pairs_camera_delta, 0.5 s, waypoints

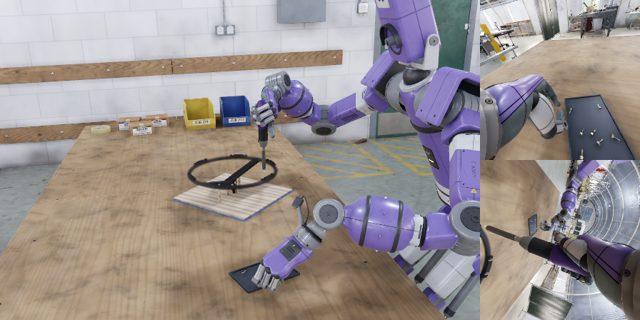R 26 -110 1431, -80 53 -28, 48 30 -82, 0, tips 65 96 79, 21 39 86, 4 32 76, -11 26 61. L 62 285 1096, -25 77 59, 73 -24 64, 4, tips 18 -33 106, 18 -61 108, 7 -43 74, -10 -41 66. Base. Camera 646, -4 -95 -32

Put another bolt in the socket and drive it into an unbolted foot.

R: position x=+0 y=+9 z=+3 rotation rx=+0.2 ry=+0.0 rz=+0.0 thumb thumb_x=-1 thumb_y=+0 thumb_z=+1 index index_x=+0 index_y=+0 index_z=-8 middle middle_x=+0 middle_y=+3 middle_z=-9 ring ring_x=+0 ring_y=+4 ring_z=-7 | L: position x=+0 y=+0 z=+0 grip=+1 thumb thumb_x=+0 thumb_y=+1 thumb_z=+0 index index_x=+0 index_y=+0 index_z=+0 middle middle_x=+0 middle_y=+0 middle_z=+0 ring ring_x=+0 ring_y=+0 ring_z=-1 | base forward=+0 left=+0 turn_left=+0.0
